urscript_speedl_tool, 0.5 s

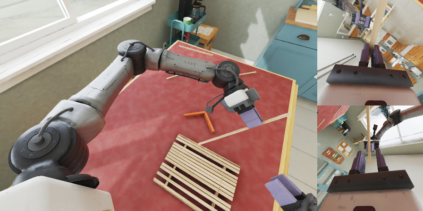R 319 421 47, -44 3 90, -83 -39 -39, 30. L 291 367 204, 41 32 -86, 71 48 52, 11. Base. Head 64 54. Camera 689, 0 81 59, 100 0 0

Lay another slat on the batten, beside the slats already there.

speedl(in_tool([-0.002, 0.001, 0.002, -0.02, -0.03, 0.02]), a=5) # right
rq_move(174) # right
speedl(in_tool([-0.144, -0.065, 0.139, 0.22, -0.46, 0.19]), a=5) # left
rq_move(254) # left
set_base([0.000, 0.000, 0.000])
set_head([0.00, 0.00])
